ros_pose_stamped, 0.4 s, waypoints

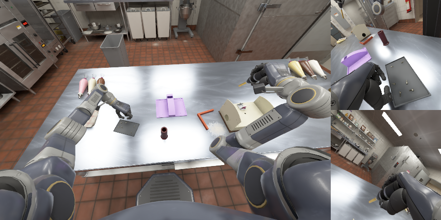R 471 -421 370, 59 -15 -80, 77 -20 61, 27, tips 14 26 124, 24 68 125, 7 69 125, -10 43 56, -22 42 51. L 527 233 28, -18 1 -98, 21 98 -3, 7, tips 18 -32 106, 18 -63 108, 7 -43 74, -10 -40 66, -21 -39 59. Base. Camera 108 -6 674, 59 -4 -80, -7 -100 0
right_pose: {position: {x: 0.4713, y: -0.4211, z: 0.3699}, orientation: {x: 0.749, y: 0.581, z: 0.196, w: 0.253}}
right_gripper: {position: 0.0271}
right_thumb: {thumb_x: 0.0144, thumb_y: 0.0263, thumb_z: 0.1239}
right_index: {index_x: 0.0239, index_y: 0.0679, index_z: 0.1250}
right_middle: {middle_x: 0.0068, middle_y: 0.0690, middle_z: 0.1249}
right_ring: {ring_x: -0.0101, ring_y: 0.0430, ring_z: 0.0558}
right_little: {little_x: -0.0218, little_y: 0.0419, little_z: 0.0511}
left_pose: {position: {x: 0.5271, y: 0.2335, z: 0.0276}, orientation: {x: -0.105, y: -0.990, z: 0.003, w: 0.092}}
left_gripper: {position: 0.0065}
left_thumb: {thumb_x: 0.0176, thumb_y: -0.0317, thumb_z: 0.1064}
left_index: {index_x: 0.0177, index_y: -0.0630, index_z: 0.1077}
left_middle: {middle_x: 0.0066, middle_y: -0.0434, middle_z: 0.0741}
left_ring: {ring_x: -0.0103, ring_y: -0.0399, ring_z: 0.0657}
left_little: {little_x: -0.0210, little_y: -0.0388, little_z: 0.0594}
base: {forward: 0.0000, left: 0.0000, turn_left: 0.000}

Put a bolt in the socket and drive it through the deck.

right_pose: {position: {x: 0.4707, y: -0.4206, z: 0.3710}, orientation: {x: 0.749, y: 0.581, z: 0.196, w: 0.252}}
right_gripper: {position: 0.0120}
right_thumb: {thumb_x: 0.0185, thumb_y: 0.0572, thumb_z: 0.1120}
right_index: {index_x: 0.0217, index_y: 0.0536, index_z: 0.1202}
right_middle: {middle_x: 0.0062, middle_y: 0.0548, middle_z: 0.1196}
right_ring: {ring_x: -0.0106, ring_y: 0.0426, ring_z: 0.0563}
right_little: {little_x: -0.0214, little_y: 0.0420, little_z: 0.0514}
left_pose: {position: {x: 0.5121, y: 0.2328, z: 0.0047}, orientation: {x: -0.083, y: -0.992, z: 0.016, w: 0.092}}
left_gripper: {position: 0.0067}
left_thumb: {thumb_x: 0.0176, thumb_y: -0.0315, thumb_z: 0.1064}
left_index: {index_x: 0.0179, index_y: -0.0630, index_z: 0.1080}
left_middle: {middle_x: 0.0065, middle_y: -0.0435, middle_z: 0.0743}
left_ring: {ring_x: -0.0104, ring_y: -0.0402, ring_z: 0.0654}
left_little: {little_x: -0.0215, little_y: -0.0393, little_z: 0.0594}
